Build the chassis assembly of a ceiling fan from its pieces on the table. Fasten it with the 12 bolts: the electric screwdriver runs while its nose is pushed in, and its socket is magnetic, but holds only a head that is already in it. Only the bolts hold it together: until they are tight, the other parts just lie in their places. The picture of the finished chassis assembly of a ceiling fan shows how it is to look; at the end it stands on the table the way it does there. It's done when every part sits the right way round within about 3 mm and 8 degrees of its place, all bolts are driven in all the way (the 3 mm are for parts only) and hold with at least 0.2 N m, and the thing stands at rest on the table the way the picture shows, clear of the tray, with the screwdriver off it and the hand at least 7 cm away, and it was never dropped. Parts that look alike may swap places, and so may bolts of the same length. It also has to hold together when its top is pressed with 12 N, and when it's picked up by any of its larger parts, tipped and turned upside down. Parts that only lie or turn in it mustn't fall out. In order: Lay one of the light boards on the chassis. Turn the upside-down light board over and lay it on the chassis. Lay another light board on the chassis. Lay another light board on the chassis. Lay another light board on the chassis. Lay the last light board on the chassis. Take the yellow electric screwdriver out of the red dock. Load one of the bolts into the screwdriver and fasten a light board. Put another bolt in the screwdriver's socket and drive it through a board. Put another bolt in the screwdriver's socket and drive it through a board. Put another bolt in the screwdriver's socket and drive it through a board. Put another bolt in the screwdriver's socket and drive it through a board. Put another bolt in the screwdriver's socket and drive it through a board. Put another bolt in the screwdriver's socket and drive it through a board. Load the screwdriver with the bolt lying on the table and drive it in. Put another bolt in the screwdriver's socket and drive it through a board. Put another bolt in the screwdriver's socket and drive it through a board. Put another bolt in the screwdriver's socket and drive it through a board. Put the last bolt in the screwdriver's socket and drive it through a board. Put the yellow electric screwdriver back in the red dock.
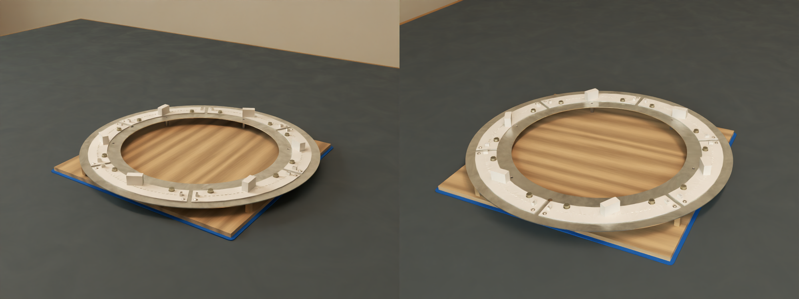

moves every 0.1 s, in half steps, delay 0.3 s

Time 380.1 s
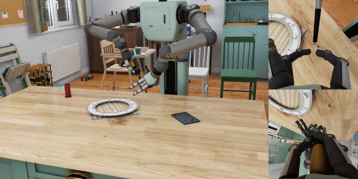C516 R497607710537567436568528568021t500497643i523492641m500536647r477491641e419547811 L513631695461574555581500558012t500516628i523398629m500486631r477400632e605554686

hold
hold
hold
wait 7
Rr500501501
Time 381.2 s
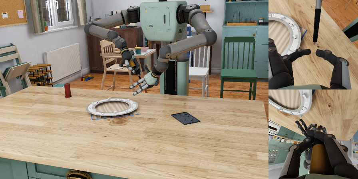C516 R497607710537567436568528568021t500497643i523492641m500536647r477492641e419547811 L513631695461574555581500558012t500516628i523398629m500486631r477400632e605554686

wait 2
R500496502 L504502499
R497496503r500499500 L508510494
R491494504501498502500 L517518484495506503500
R484494504502498507500 L526522470485518509500
R479496503503496511500 L536522455473534518500
R473498501503494513500 L544518447461552525500
R465500499504494516500r500500499 L549510444452568527500
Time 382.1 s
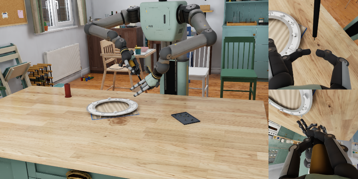C516 R496606711536568436567529568021t500497643i523492641m500536647r477492641e418545811 L515634692462574555583503555012t500516628i523398629m500486631r477400632e605554686

R455502499507492520500 L552504443446580528500
R452504496509490523500e499466479 L549502444448584526500
R448508493510488525500 L550502442450590525500e499456489
R445510490510486527500r500500501 L550502440451594521500
